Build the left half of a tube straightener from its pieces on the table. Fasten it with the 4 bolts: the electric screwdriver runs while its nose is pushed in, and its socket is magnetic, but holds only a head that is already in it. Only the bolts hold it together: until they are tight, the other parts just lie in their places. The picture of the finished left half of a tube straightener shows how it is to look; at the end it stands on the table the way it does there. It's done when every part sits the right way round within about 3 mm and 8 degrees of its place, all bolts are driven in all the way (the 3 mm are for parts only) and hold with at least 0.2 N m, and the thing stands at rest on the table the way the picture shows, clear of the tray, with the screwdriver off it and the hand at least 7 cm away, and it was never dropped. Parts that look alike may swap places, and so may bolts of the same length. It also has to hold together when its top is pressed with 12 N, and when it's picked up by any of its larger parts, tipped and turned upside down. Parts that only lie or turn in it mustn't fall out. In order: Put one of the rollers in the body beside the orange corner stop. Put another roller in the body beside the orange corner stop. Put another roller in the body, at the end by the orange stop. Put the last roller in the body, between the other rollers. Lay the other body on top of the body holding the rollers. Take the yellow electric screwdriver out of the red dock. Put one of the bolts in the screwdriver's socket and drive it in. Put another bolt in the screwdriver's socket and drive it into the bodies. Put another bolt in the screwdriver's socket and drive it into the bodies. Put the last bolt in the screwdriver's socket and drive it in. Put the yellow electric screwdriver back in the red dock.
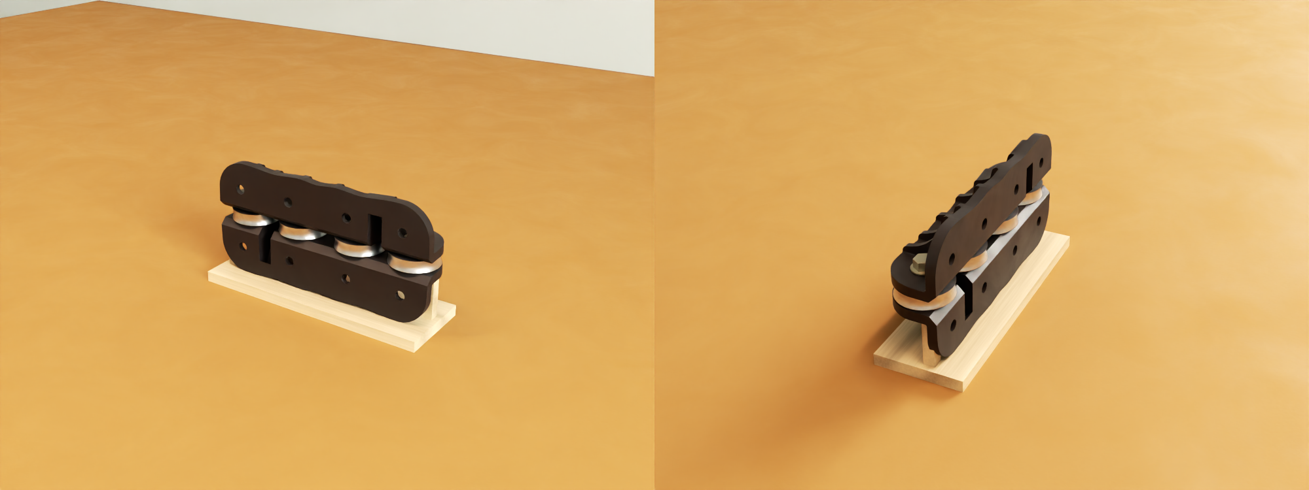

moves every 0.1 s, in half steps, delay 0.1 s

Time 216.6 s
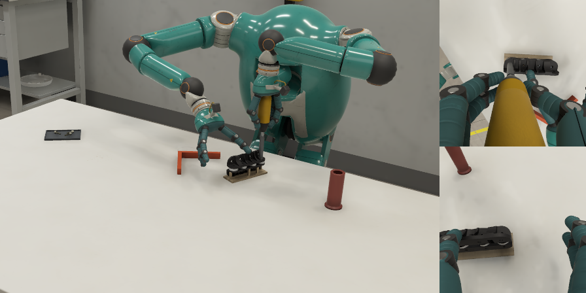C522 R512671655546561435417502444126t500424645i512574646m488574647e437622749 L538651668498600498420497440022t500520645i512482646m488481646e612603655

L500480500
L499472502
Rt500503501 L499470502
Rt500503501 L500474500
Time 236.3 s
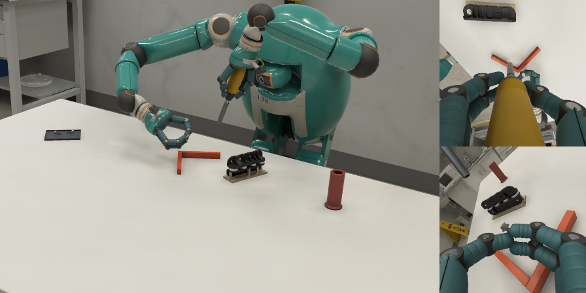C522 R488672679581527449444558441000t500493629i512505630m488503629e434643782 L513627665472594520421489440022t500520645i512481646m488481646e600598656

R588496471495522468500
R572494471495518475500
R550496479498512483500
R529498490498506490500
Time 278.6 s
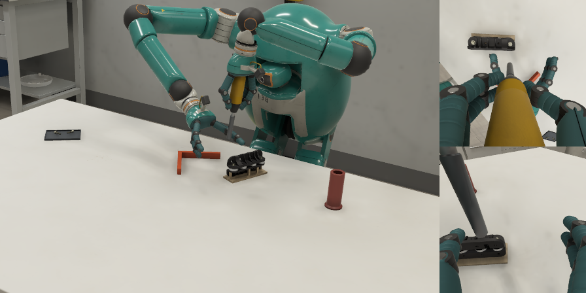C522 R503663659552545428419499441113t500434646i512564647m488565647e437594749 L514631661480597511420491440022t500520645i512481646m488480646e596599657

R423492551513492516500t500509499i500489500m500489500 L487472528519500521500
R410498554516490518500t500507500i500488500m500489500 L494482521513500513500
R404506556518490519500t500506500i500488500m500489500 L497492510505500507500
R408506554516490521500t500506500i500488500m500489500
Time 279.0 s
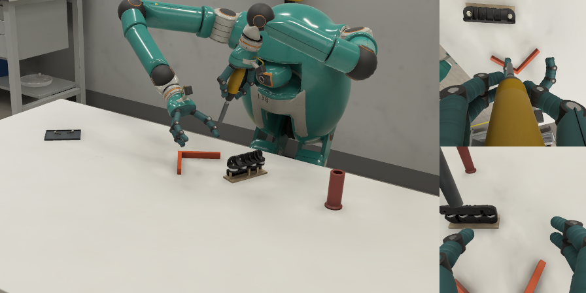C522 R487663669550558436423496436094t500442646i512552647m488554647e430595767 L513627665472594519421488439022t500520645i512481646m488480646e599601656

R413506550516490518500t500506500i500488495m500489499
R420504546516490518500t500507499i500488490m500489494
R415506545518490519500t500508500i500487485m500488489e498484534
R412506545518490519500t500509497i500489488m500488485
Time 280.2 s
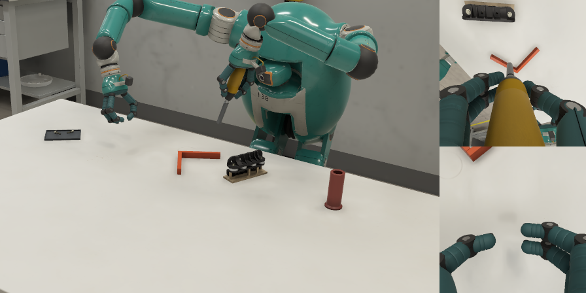C522 R428668703526593473443493418027t500473629i512516630m488517631e428591788 L513628665472594519421488439022t500520645i512481646m488480646e599600657

R413508550516490521500t500508500
R410504554516490521500
R404504551516490521500t500506500
R404516549519490521500t500500499i500499500m500499500
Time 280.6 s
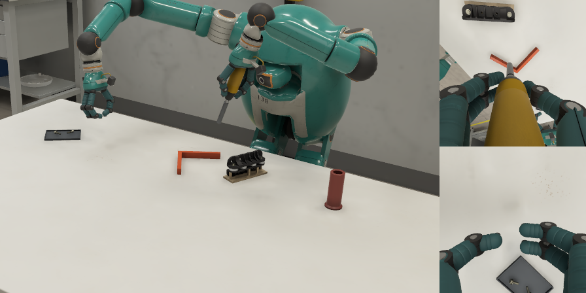C522 R408669714513598486450495414018t500481630i512516630m488516631e428591788 L513627665471594518421488439022t500520645i512481646m488480646e599601656

R410522545519490521500t500503498i500497499m500497499
R417530546516490521500t500506497i500495498m500494498
R429538543513492518500t500507497i500495497m500494497e498510483
R440542536511494514500t500500502i500502501m500502501 Le503496500
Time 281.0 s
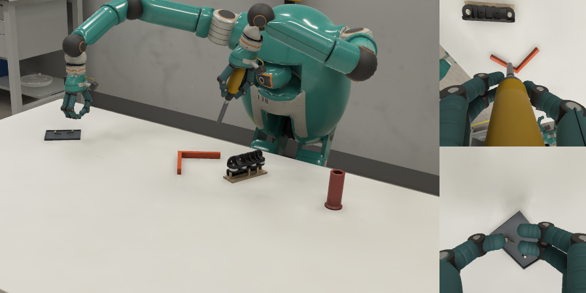C522 R389676724500600499456499410008t500486627i512511629m488511629e428593785 L513628665472594519421488439022t500520645i512481646m488480646e598601656

R457540524508494512500i500504502
R473536517507496508500m500505502
R488530508503498505500
R495516503
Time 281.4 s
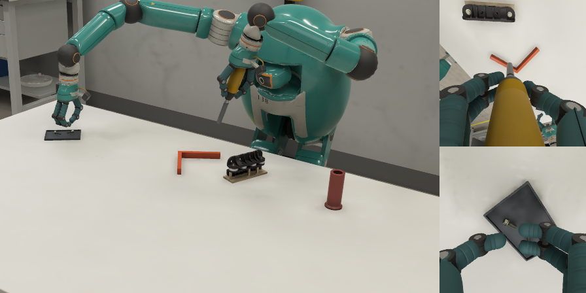C522 R383683728494600504459501409015t500483630i512515630m488515631e428596782 L513628665472594519421488439022t500520645i512481646m488480646e599601656

hold
hold
R500500500
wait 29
R500502500503494500500
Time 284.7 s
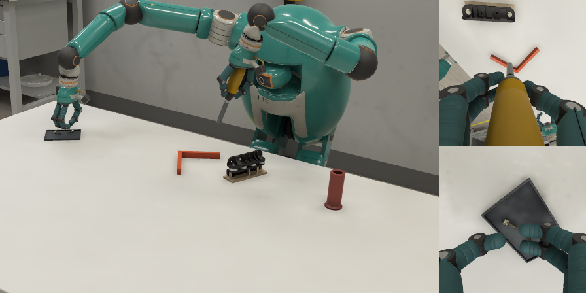C522 R383684728494600503459501409015t500483630i512515631m488515631e428596782 L513628665472594519421488439022t500520645i512481646m488480646e599601656

R497506500508480496500
R497508500512474494500
R500510500508484496500
R502510501
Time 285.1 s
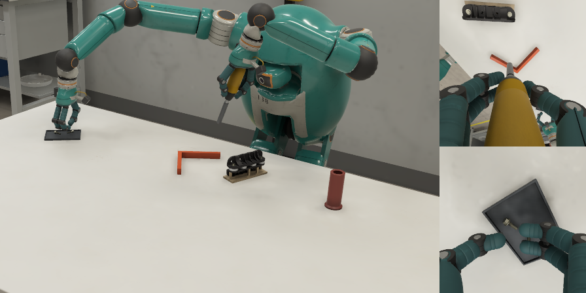C522 R382685729496600509472507404015t500483630i512515631m488515631e428598778 L513628665472594519421488439022t500520645i512481646m488480646e599601656

R502508501
R500508500
R500510500
R500510500
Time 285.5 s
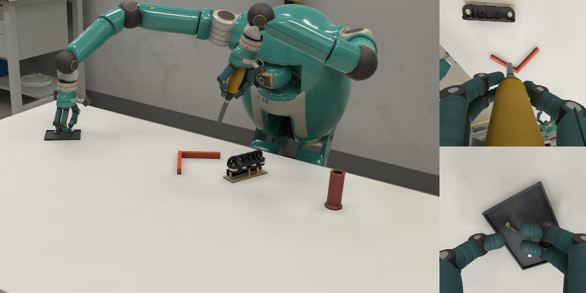C522 R382687729496600509472508404015t500483630i512515631m488515631e428599777 L513628665472594519421488439022t500520645i512481646m488480646e599601656

R498508499
R498508499
R500512500
R500510500
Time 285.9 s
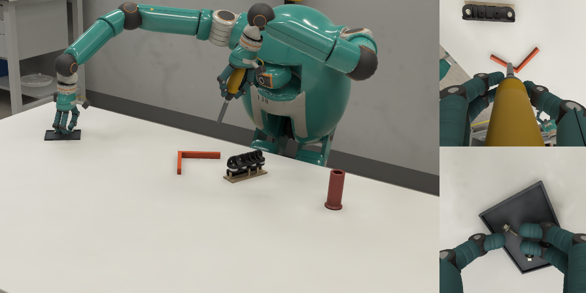C522 R382689729496600509472507404015t500483630i512515631m488515631e428600776 L513628665472594519421488439022t500520645i512481646m488480646e599601656

R500506500
R500500500
hold
Ri500501501 Li500513495
Ri500502501
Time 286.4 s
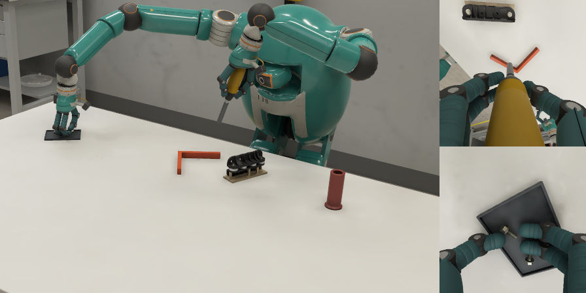C522 R382690729496600509472507404015t500483630i512515630m488515631e427601776 L513628665472594519421488439022t500520645i512481646m488480646e599601656

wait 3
Rt500506500i500496501m500495500
R500502503
R500504503502498501500i500495501m500495500
Rt500504500i500495500m500495500
R500504500500500500500t500503500i500495501m500495500
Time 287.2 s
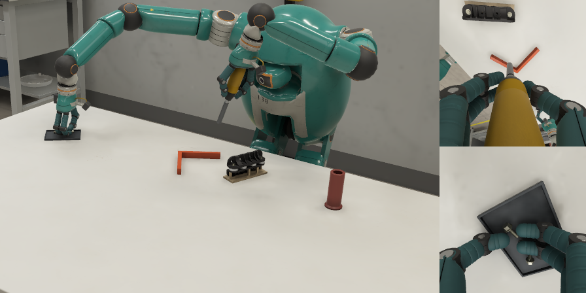C522 R382690729495599509473507404005t500489630i512511630m488511631e427600776 L513628665472594519421488439022t500520645i512481646m488480646e599601656

Rt500504500i500496501m500495500
Rt500504500i500496501m500496500
Rt500500499i500500501m500499499
Rt500501498i500499499m500498498
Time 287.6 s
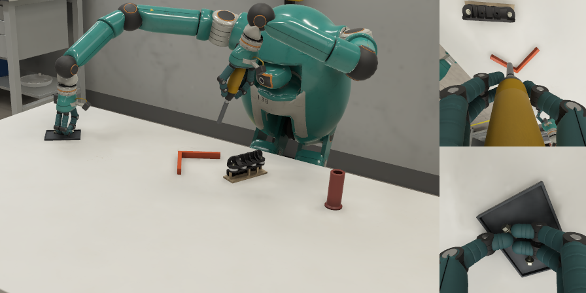C522 R382690728495600509472507404000t500492630i512506630m488505631e427601776 L513628665472594519421488439022t500520645i512481646m488480646e599601656

Rt500502498i500498499
Rm500498499
hold
hold
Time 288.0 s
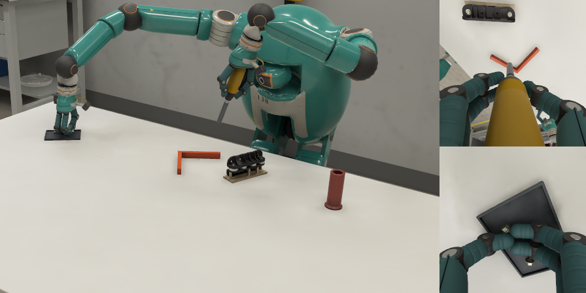C522 R382690729495600509472507404000t500493629i512506630m488504629e427601776 L513628665472594519421488439022t500520645i512481646m488480646e599601656

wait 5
R500502500
R501494498i500497499
R503482497
R508466493500502497500
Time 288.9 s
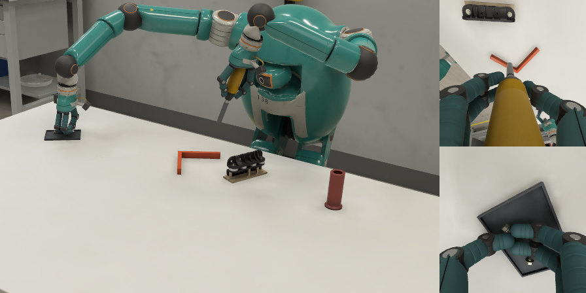C522 R382688728495599509472507404000t500493629i512506630m488504629e428600777 L513628665472594519421488439022t500520645i512481646m488480646e599601656

R520458488499504494500
R542462477499508486500
R561472469498514477500
R577482462494518472500
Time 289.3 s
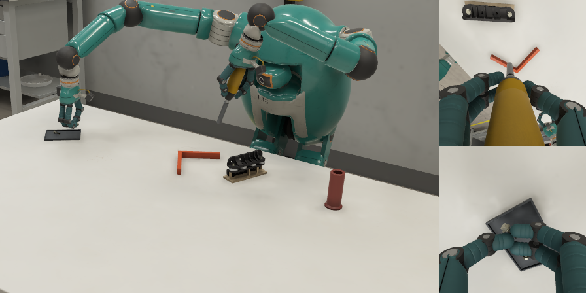C522 R393680723508599507466509406000t500493629i512506630m488504629e428597777 L513628665472594519421488439022t500520645i512481646m488480646e599601656

R587490460494520469500i500497498
R593492462495522465500e501498493
R594492463495522462500
R592490459493522464500
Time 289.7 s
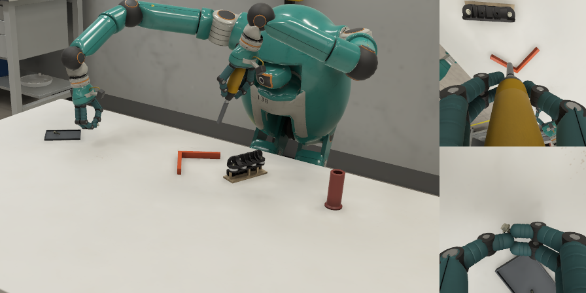C522 R411678715530595501456515412000t500493629i512506630m488504629e428597776 L513627665472594519421488439022t500520645i512481646m488480646e599600656

R591494458493524464500
R592492456493524464500t500501500
R595492456492524462500e500506497
R596492457493522464500 Le500500500
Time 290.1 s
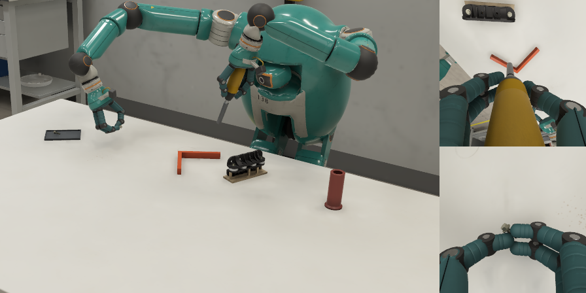C522 R434676704556582487445525420000t500493629i512506630m488504629e428599776 L513627665471594518421488439022t500520645i512481646m488480646e599600656

R596492457493522464500e499510502
R600496460495524462500
R598486456492524462500e497528513
R600492460493524464500e496546517
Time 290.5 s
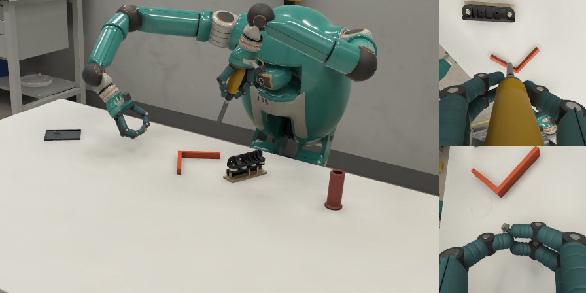C522 R454674696571566475441536428000t500493629i512506630m488504629e427603776 L513627665472594519421488439022t500520645i512481646m488480646e599601656

R598494461493524464500e496554517
R597494460493524464500e499560514
R594494460492522465500e501568511
R590492462491522467500i500496497e506574512
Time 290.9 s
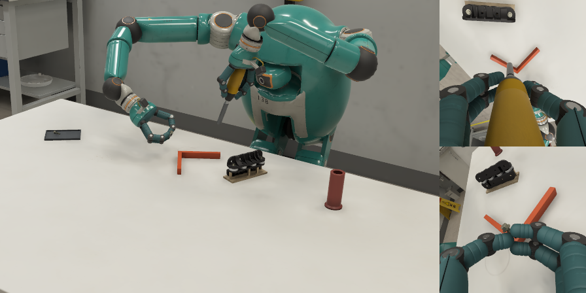C522 R475672687580545460440549436000t500493629i512506630m488504629e427616779 L513627665471594519421488439022t500520645i512481646m488480646e599601656

R591498463494522467500e511588509
R592492459492524465500e519596505
R594492457493524464500e527606501
R588492461494522467500e537606499 Lm500516494
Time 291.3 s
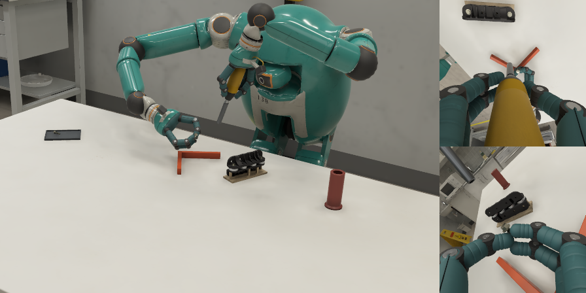C522 R495670678580521445445561443000t500493629i512505630m488504629e431636780 L513628665472594519421488439022t500520645i512481646m488480646e599601656

R575496468494518472500e541598497
R554496477495514481500e537576499
R536500488497508487500
R518498494
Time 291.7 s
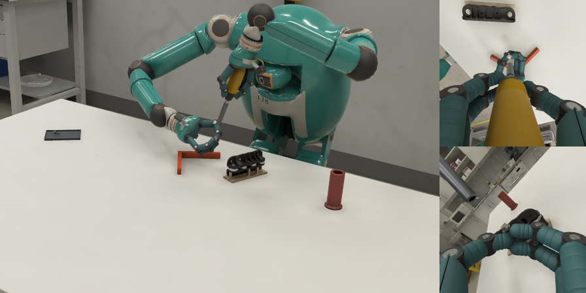C522 R507669672577507436449568447000t500493629i512505630m488504629e438652779 L513628665472594519421488439022t500520645i512481646m488480646e599601656

hold
R500502500
hold
hold
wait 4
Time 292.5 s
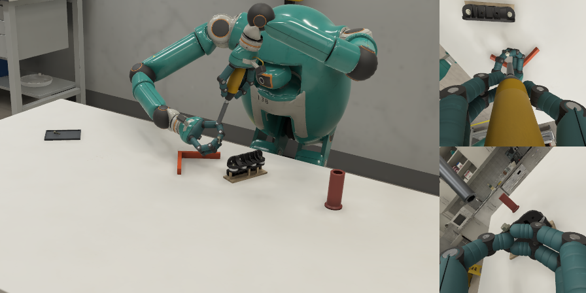C522 R508669672577507436449568447000t500493629i512505630m488504629e438652779 L513628665472594519421488439022t500520645i512481646m488480646e599601656

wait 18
L499498502498500499500
L495502506495502493500
L490508512490502490500
L482512519485504483500
L477514525479506478500
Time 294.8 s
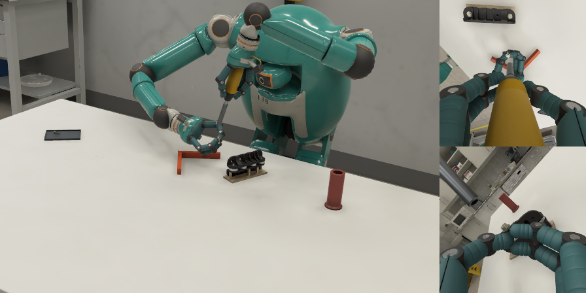C522 R508669672577507436449568447000t500493629i512505630m488504629e438652779 L511629667477596514420490441022t500520645i512481646m488480646e593599658

L473516530476506476500
L473516527478506477500e436466528
L481514518484504482500e456468523
Re505504504 L490510510490502490500
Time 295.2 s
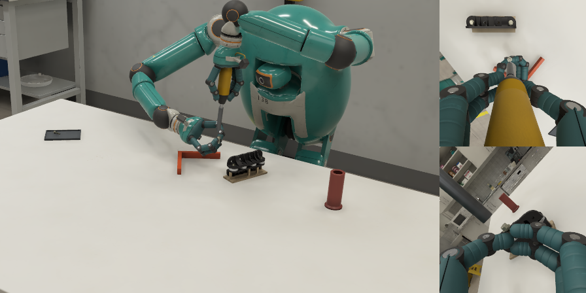C522 R508669672577507436449568447000t500493629i512505630m488504629e438653779 L506633672494600499416495446022t500520645i512481646m488480646e581592663

L496506505
L499504502
L503510500
L500500500500500500500
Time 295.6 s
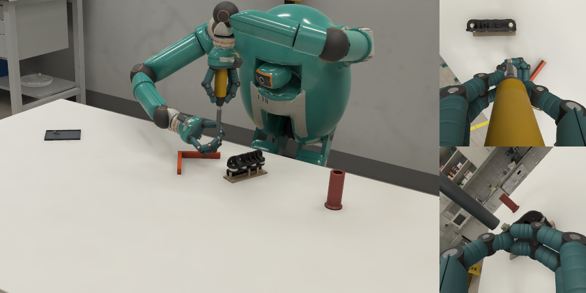C522 R508669672577507436449568447000t500493629i512505630m488504629e439653779 L506635672497600497416496446022t500520645i512481646m488480646e580592663

hold
R500498500 L502498501
hold
hold
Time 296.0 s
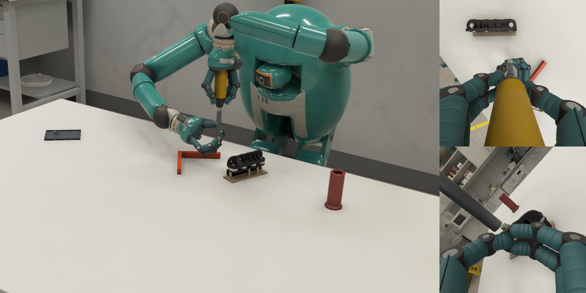C522 R508669672577507436449568447000t500493629i512505630m488504629e439653779 L506635673497600497416496446022t500520645i512481646m488480646e580592663

hold
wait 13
L503500497
L505500494500498503500
L508500493499496504500
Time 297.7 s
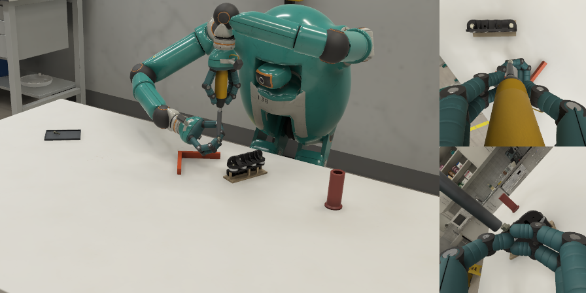C522 R508669672577507436449568447000t500493629i512505630m488504629e439653779 L506636672497600497416495446022t500520645i512481646m488480646e581592663

L508498493499496504500
L505498497499498504500
L501500498500500503500
hold
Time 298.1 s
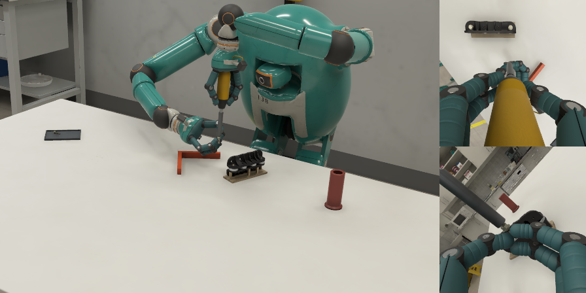C522 R508669672577507436449568447000t500493629i512505630m488504629e439653779 L507636671494600496417493445022t500520645i512481646m488480646e583592662

hold
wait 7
L502498501
hold
L502498501
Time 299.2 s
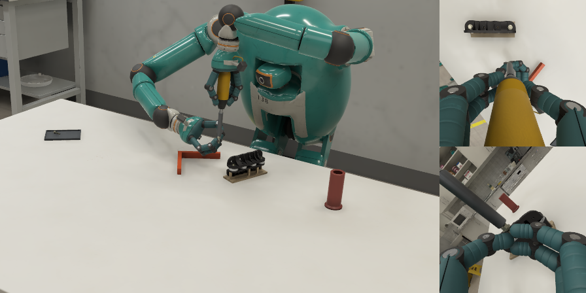C522 R508669672577507436449568447000t500493629i512505630m488504629e439653779 L507636671494600496417493445022t500520645i512481646m488480646e583593662

hold
L500500500
hold
L500500500
L499500502
L499502502
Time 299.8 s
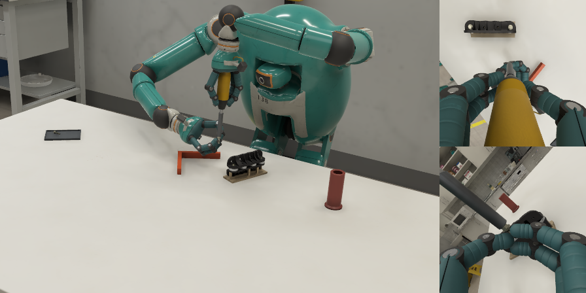C522 R508669672577507436449568447000t500493629i512505630m488504629e439653779 L507636671494600496417493445022t500520645i512481646m488480646e583593662

L500502500
L500502500
hold
R500498500
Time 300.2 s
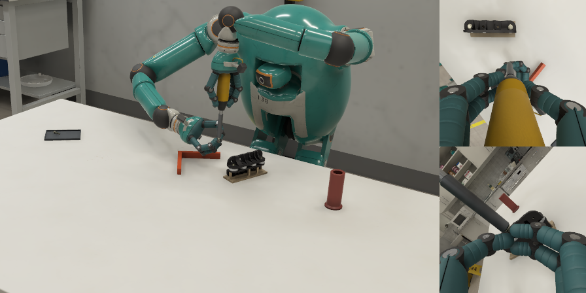C522 R508669672577507436449568447000t500493629i512505630m488504629e439653779 L507637671494600496417493445022t500520645i512481646m488480646e583593662

hold
hold
hold
hold
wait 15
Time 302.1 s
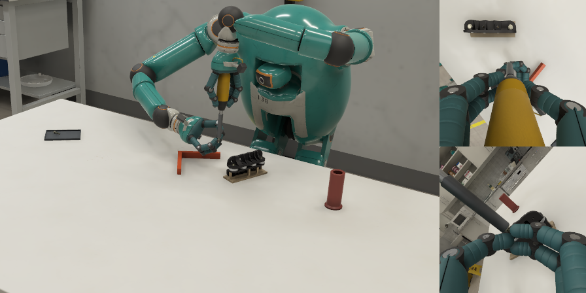C522 R508669672577507436449568447000t500493629i512505630m488504629e439653779 L507637671494600496417493445022t500520645i512481646m488480646e583593662

hold
hold
hold
Li500513496
hold
hold
hold
hold
hold
Li500513495
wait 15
R500502500i500497498
Rt500501500i500499499
Rt500499500i500501500m500501500
Rt500497500i500503500m500503500 L500498500
Rt500496500i500504500m500504500 Lt500482493
Rt500495500i500505500m500506500
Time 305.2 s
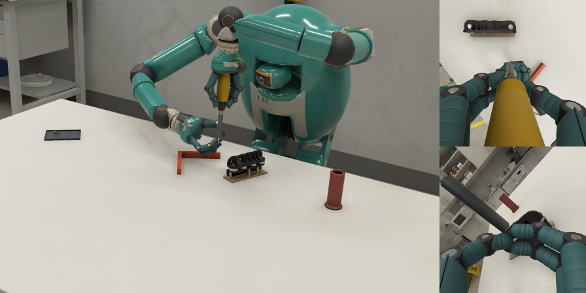C522 R508669672577507436449568447000t500490629i512508630m488506629e439653779 L507637671494600496417493445022t500520645i512481646m488480646e583593662

Rt500490501i500511501m500512501
Rm500511501
hold
Rt500497500
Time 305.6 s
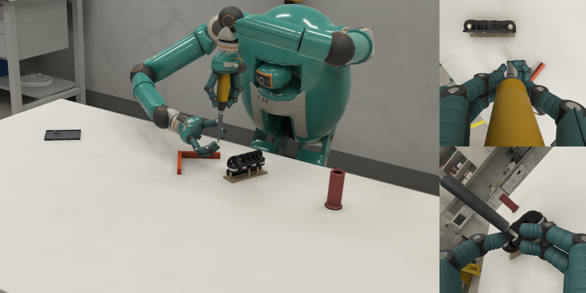C522 R508669672577507436449568447019t500481630i512518631m488517630e439653779 L507637671494600496417493445022t500520645i512481646m488480646e583593662

hold
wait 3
L500496500
L502492501
L502486501
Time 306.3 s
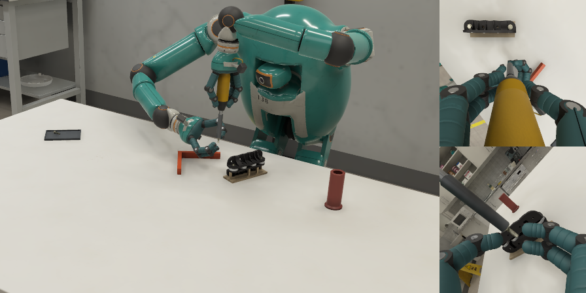C522 R508669672577507436449568447021t500480630i512519631m488518630e439653779 L507637671494600496417493445022t500520645i512481646m488480646e583593662

L507480498
L515478491
L527482476501498498500
L540490463501496498500
